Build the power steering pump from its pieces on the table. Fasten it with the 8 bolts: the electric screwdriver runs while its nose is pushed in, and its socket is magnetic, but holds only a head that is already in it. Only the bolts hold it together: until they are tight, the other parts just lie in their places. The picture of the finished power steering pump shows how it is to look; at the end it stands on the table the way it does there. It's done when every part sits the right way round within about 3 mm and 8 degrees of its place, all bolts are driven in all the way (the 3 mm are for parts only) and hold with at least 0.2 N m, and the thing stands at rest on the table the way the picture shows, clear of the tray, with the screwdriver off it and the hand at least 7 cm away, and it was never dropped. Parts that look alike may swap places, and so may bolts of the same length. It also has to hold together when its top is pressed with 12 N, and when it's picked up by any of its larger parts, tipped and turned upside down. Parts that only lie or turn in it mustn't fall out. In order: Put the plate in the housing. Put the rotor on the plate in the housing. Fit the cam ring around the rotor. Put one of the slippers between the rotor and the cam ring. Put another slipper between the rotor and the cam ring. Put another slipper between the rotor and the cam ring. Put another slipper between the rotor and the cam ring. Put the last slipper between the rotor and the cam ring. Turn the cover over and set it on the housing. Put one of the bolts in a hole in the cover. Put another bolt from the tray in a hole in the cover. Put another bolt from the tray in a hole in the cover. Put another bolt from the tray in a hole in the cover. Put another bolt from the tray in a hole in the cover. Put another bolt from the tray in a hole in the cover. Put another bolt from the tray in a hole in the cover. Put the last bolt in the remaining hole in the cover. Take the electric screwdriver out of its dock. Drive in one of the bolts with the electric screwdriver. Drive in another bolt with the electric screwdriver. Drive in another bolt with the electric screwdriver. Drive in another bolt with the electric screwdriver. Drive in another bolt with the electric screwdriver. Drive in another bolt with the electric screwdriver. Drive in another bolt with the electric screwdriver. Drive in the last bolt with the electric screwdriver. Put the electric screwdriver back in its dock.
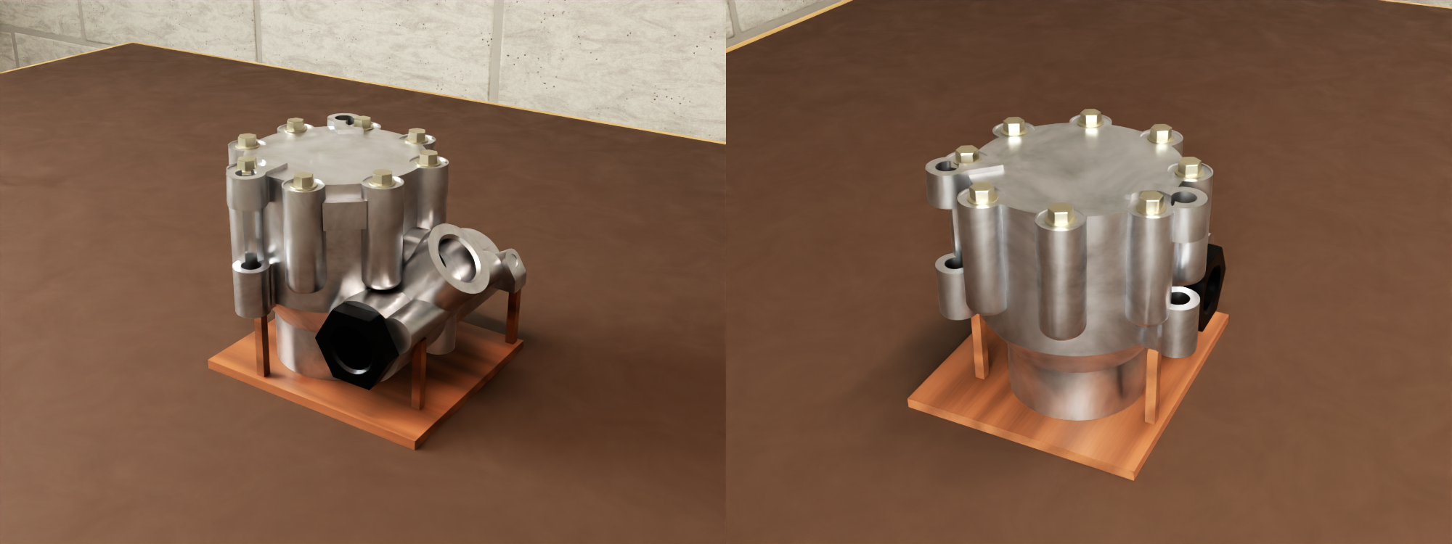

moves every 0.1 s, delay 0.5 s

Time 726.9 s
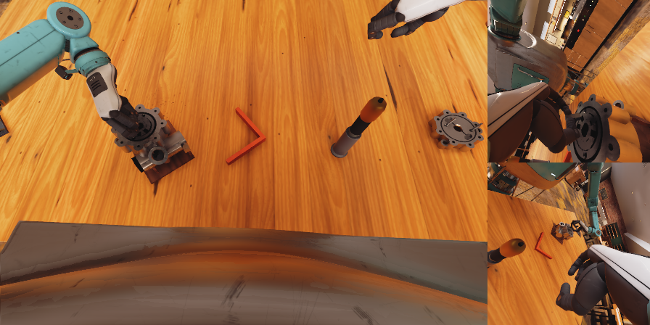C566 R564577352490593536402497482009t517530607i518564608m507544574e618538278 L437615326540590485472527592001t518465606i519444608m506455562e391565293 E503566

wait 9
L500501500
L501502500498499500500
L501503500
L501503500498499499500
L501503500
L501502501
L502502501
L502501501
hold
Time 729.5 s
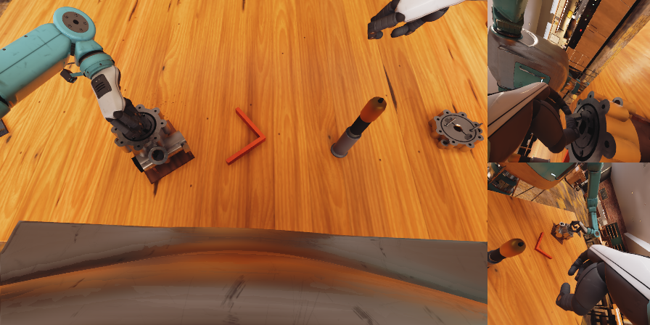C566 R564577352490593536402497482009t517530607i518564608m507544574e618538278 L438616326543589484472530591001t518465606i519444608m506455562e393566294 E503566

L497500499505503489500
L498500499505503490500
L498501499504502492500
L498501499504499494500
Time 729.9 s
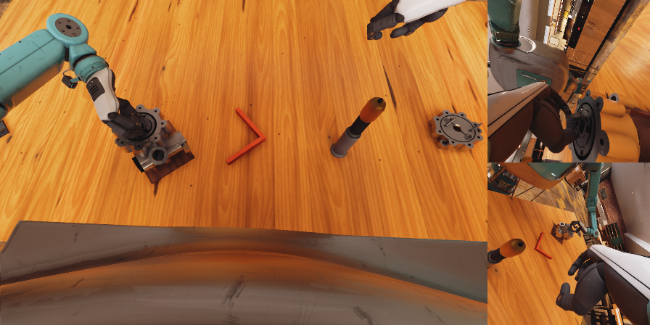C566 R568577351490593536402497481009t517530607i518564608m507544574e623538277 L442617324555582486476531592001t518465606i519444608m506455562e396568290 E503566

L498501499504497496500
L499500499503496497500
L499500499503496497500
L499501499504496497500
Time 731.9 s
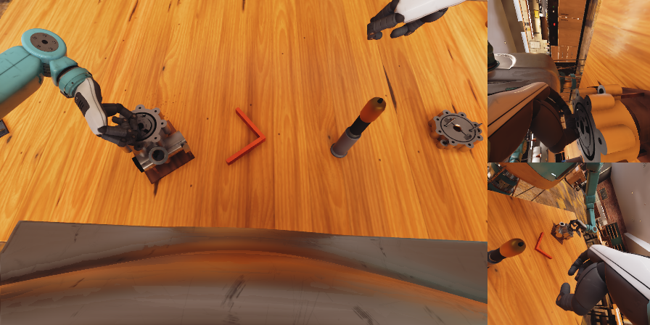C566 R568577351490593536402497481009t517530607i518564608m507544574e623538277 L441617323572569504483512598001t518465606i519444608m506455562e389569281 E503566

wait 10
Lt501496499
hold
hold
hold
hold
hold
hold
hold
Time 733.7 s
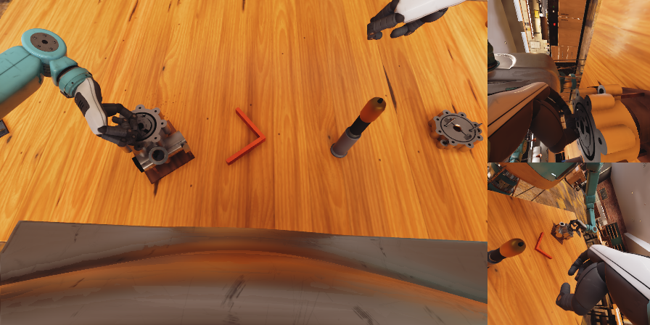C566 R568577351490593536402497481009t517530607i518564608m507544574e623538277 L441617323572569504483512598001t518465606i519444608m506455562e389569281 E503566

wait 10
Lt500496498
hold
hold
hold
hold
hold
hold
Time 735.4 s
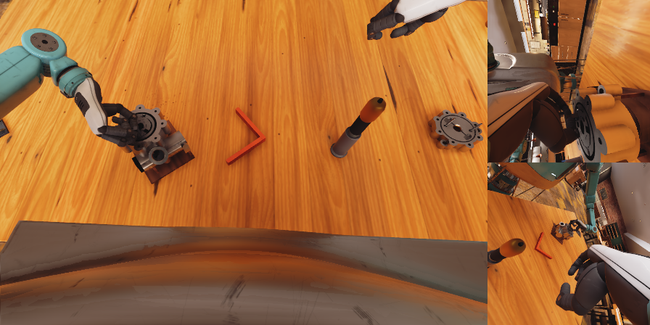C566 R568577351490593536402497481009t517530607i518564608m507544574e623538277 L441617323572569504483512598001t518465606i519444608m506455562e389569281 E503566

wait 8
L500501499501500500500
L500501499502500501500
L500502499504499501500
L500503499504499501500
L500503499
L500503500501500500500t500497499
Lt500499499i500501499
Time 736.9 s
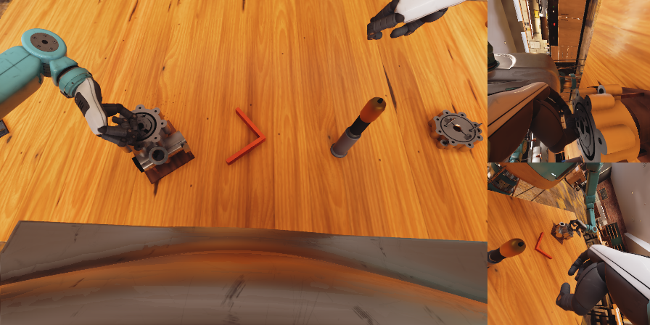C566 R568577351490593536402497481009t517530607i518564608m507544574e623538277 L441617323572569504483511598001t518465606i519444608m506455562e389569281 E503566

Lt500501500i500499500
Lt500501500
Lt500502501i500498500
Lt500503500i500498500
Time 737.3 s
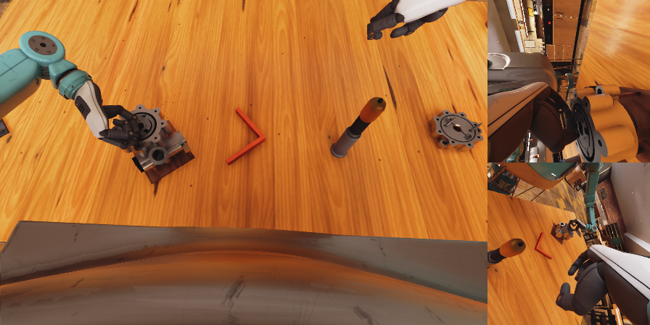C566 R568577351490593536402497481009t517530607i518564608m507544574e623538277 L441618323571570508482507598001t518465606i519444608m506455562e387569279 E503566

Lt500505500i499494500m500500501
Lt500504501i499493500m500501505
Lt500502500m500501506
Lm500500506
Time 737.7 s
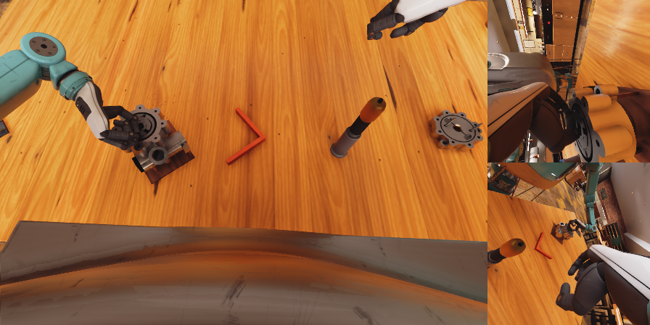C566 R568577351490593536402497481009t517530607i518564608m507544574e623538277 L441619323571570508482506598002t518466606i519443608m506455562e387569279 E503566

Lm500500506
Lm500500505
Lm500501504
Li500501499
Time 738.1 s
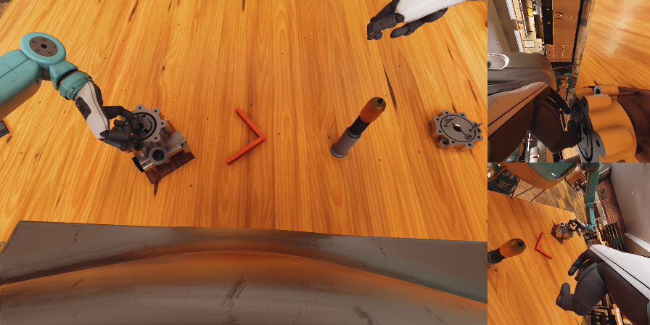C566 R568577351490593536402497481009t517530607i518564608m507544574e623538277 L441619323571570508482506598009t518471607i518438608m506455564e387569279 E503566

Lm500500501
hold
hold
hold
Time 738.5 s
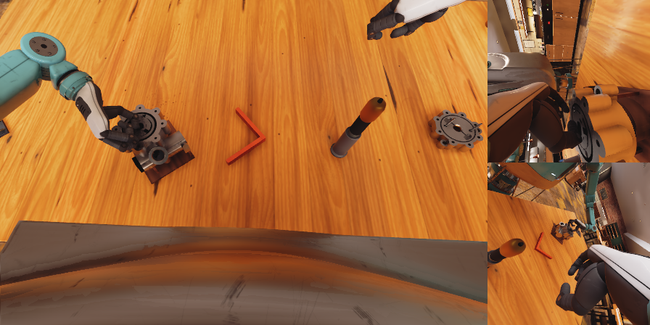C566 R568577351490593536402497481009t517530607i518564608m507544574e623538277 L441619323571570508482506598011t518471606i518435608m506456572e387569279 E503566

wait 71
L500498500e497496501
L500494500
L500488501
L500483500
L499476500
L499472500
L500472500
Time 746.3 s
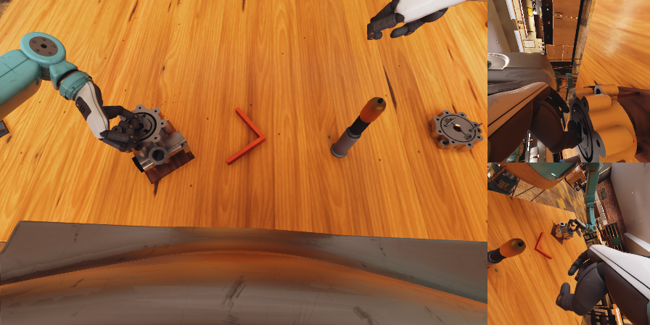C566 R568577351490593536402497481009t517530607i518564608m507544574e623539277 L441619323571570508483506598010t518471606i518436607m506456574e387568279 E503566

L500476499
L501482500
L500489500
L500495500
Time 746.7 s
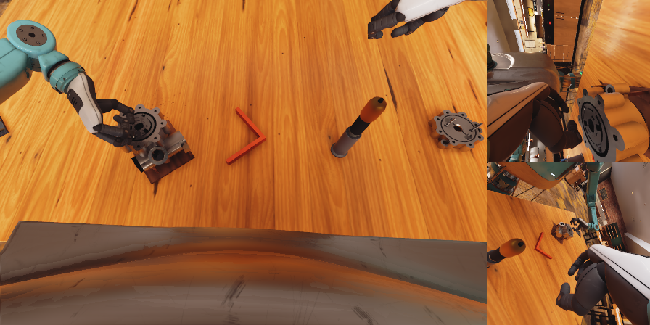C566 R564577352490593536402497482009t517530607i518564608m507544574e618538278 L436611325571570508483506598010t518471606i518436607m506456574e380565281 E503566

hold
hold
hold
hold
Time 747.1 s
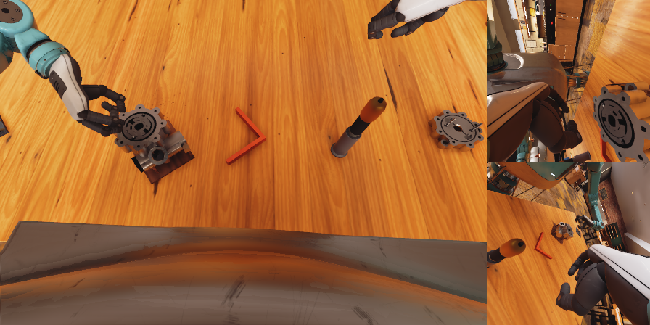C566 R564577352490593536402497482009t517530607i518564608m507544574e618538278 L436601325571570508483506598010t518471606i518436607m506456574e378561281 E503566

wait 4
Li500500501
Lt500496497i499500507
Lt501490489i499510514
Lt502487480i499515515
Lt503489479
Lt502494487i501510502
Lt501498493
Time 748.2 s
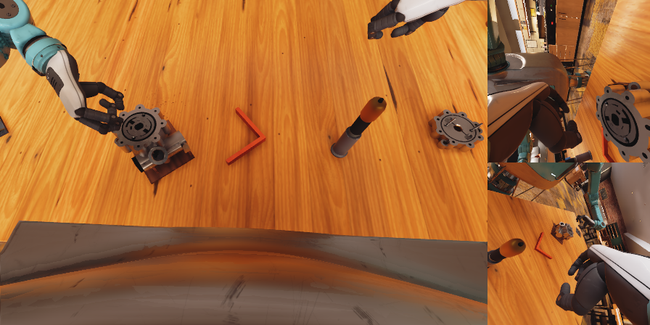C566 R564577352490593536402497482009t517530607i518564608m507544574e618538278 L436599325571570508483506598010t518471606i518435608m506456574e378561281 E503566

Lt500499496i501503499
hold
Li500501500
Li500501500
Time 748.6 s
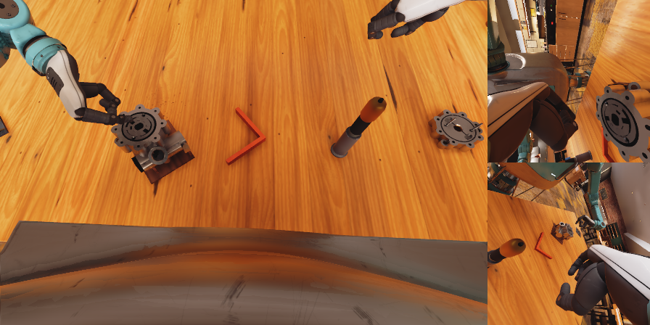C566 R564577352490593536402497482009t517530607i518564608m507544574e618538278 L436599325571570508483506598000t520457586i516448625m506456574e378561281 E503566

Li499500500
hold
hold
L500500500500499501500i500499500
L501501501499497502500
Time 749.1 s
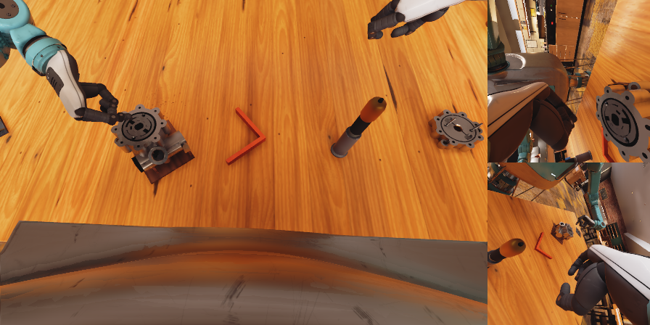C566 R564577352490593536402497482009t517530607i518564608m507544574e618538278 L436599325571570508483506598000t521456580i518452624m506456574e378561281 E503566

L501502501498494503500
L501502501497491504500
L501502502495488505500i500498501
L502503503494486506500
